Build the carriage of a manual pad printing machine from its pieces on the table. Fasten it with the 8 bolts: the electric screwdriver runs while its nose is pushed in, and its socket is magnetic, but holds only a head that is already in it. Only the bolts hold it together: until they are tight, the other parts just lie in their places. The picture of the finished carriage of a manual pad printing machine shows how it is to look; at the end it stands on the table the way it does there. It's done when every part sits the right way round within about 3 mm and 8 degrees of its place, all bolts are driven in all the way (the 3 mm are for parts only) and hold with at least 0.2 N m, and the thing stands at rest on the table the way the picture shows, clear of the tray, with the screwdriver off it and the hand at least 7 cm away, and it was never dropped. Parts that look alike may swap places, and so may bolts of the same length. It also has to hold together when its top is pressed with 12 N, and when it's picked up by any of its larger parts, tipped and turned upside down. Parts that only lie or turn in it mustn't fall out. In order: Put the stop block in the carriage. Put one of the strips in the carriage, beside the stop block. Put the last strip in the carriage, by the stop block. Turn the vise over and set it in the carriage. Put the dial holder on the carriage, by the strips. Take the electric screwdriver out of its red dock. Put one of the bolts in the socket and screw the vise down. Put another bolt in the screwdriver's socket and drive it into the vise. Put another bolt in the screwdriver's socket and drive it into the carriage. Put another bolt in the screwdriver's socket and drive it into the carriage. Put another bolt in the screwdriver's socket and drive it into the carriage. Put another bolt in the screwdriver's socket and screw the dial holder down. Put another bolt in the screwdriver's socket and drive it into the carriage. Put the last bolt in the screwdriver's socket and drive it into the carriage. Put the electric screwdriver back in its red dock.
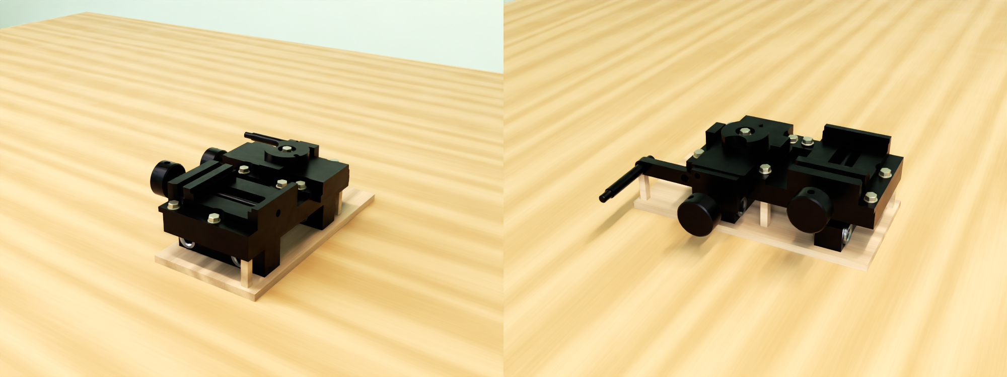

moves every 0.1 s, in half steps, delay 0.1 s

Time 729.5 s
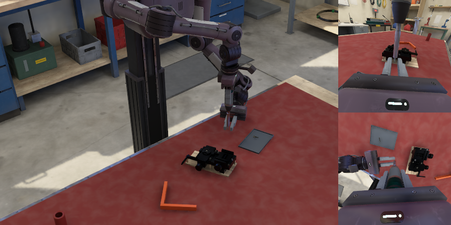C534 R548760650500600500472500404034e485661627 L547795650468515406405499532016e526738752

hold
hold
hold
hold
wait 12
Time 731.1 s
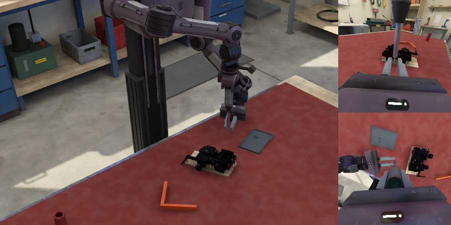C534 R548760650500600500472500404034e485661627 L547795650468515406405499532016e526738752

hold
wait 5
R491494495 L502496508501500498494
R478490482 L514494527502500492500
R461488472498502499500e467484477 L526494537507504481500
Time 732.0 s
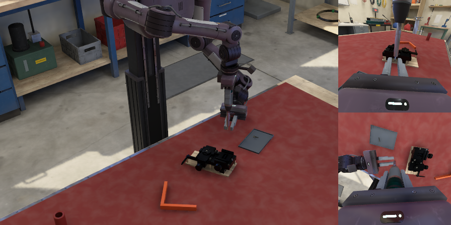C534 R546759649500600500472500404034e482661625 L549795653468517407405501532016e525738754

R442496465 L535502526518510459500
R428504461500502500500 L543510510528514442500
R422508459502504501500 L541514502531520437500
R426508460 L537512501531524437500
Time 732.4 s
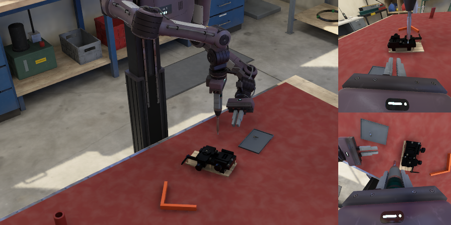C534 R532760640500600499470500405034e469659617 L558797656470545416416529545010e527738760

R432512465500504500500 L534512502532528440500
R446518474 L532510505534534444500
R468522487 L533508508537538447500
R486520496 L534508509537542450500
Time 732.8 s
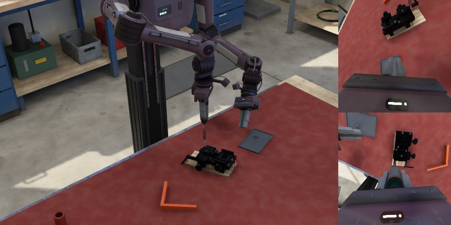C534 R521765634501600500468500405034e459661614 L566799657478576439449545573010e537737761

R497510501 L536506510538546453500
L535506512539548458500
R499496502 L534504514541550464500
L535504512543552468500
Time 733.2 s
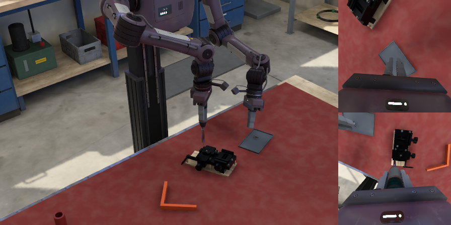C534 R521766634500600500468500405034e459661614 L574801659490595471493529596010e552735752

L537506509543550475500
L536510506537542482500
L526522504522526490500
L513526506510512495500
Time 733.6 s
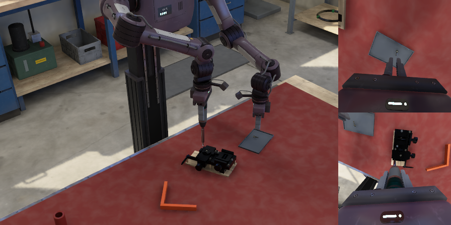C534 R521766633500600500468500405034e459661614 L582804660499600498526502597010e561730737

L504514505
L501500503500500500500
hold
hold
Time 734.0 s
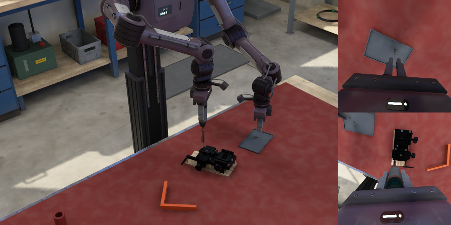C534 R521766634500600499468500405034e458661614 L583806660500600500527500596010e562729736

hold
L497498501
hold
hold
hold
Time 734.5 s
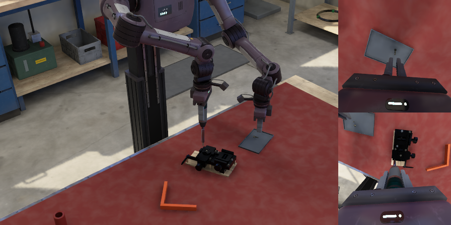C534 R521766634500600499468500405034e459661614 L582806660500600500527500596010e562729736

hold
hold
hold
hold
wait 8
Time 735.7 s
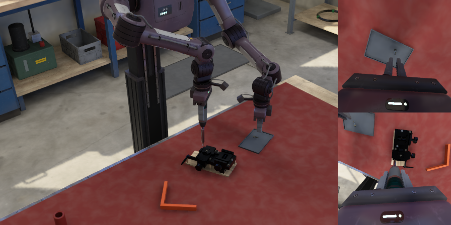C534 R521766633500600500468500405034e459661614 L582806660500600500527500596010e562729736

hold
hold
hold
hold
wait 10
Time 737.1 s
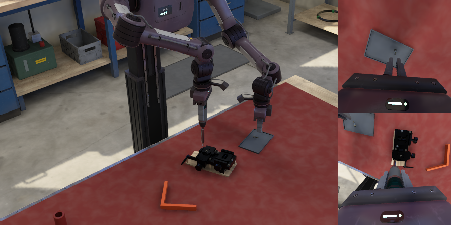C534 R521766633500600500468500405034e459661614 L582806660500600500527500596010e562729736

hold
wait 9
R499498502
R500504500
R500510500
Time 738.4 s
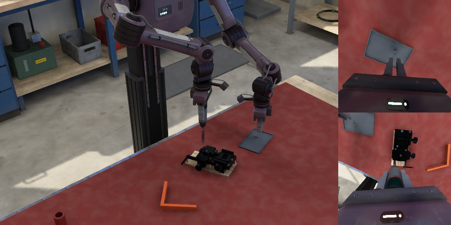C534 R521767633500600500468500405034e459662614 L582806660500600500527500596010e562729736

R500510500
R500508500
R499506502
R498506503
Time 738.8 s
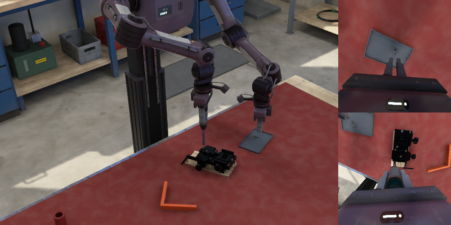C534 R521770633500600500468500405034e460663614 L583806660500600500527500596010e562729736

R499504502
R501506503
R501508503
hold
